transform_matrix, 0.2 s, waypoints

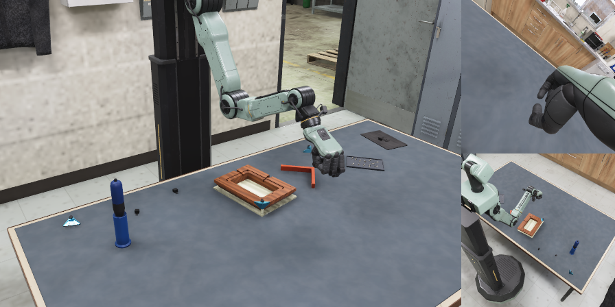R 711 69 145, 0 0 -100, 100 0 0, 6, tips 23 37 128, 24 73 129, 8 52 88, -13 49 79. Base. Camera 1566 -898 836, -74 51 -44, 56 83 1
matrix: 0.000 1.000 0.001 0.711 1.000 0.000 0.000 0.069 0.000 0.001 -1.000 0.145; gripper: 0.006; thumb: 0.023 0.037 0.128; index: 0.024 0.073 0.129; middle: 0.008 0.052 0.088; ring: -0.013 0.049 0.079
base: 0.000 0.000 0.000

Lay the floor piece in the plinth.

matrix: 0.000 1.000 0.002 0.711 1.000 0.000 0.000 0.069 0.000 0.002 -1.000 0.110; gripper: 0.009; thumb: 0.022 0.037 0.129; index: 0.023 0.076 0.130; middle: 0.008 0.053 0.089; ring: -0.013 0.049 0.080
